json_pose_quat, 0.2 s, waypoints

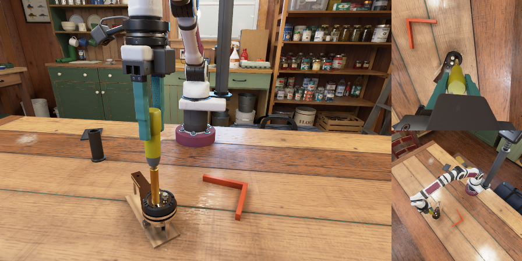R 509 -19 249, 1 -1 -100, 96 -26 1, 34. Camera 861 99 395, -92 -10 -38, -12 99 1
{"arm": {"position": [0.509, -0.019, 0.249], "rotation": [0.005, 0.795, 0.607, 0.000], "gripper": 0.034}}

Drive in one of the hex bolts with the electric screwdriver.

{"arm": {"position": [0.510, -0.019, 0.245], "rotation": [0.003, 0.795, 0.606, -0.001], "gripper": 0.024}}
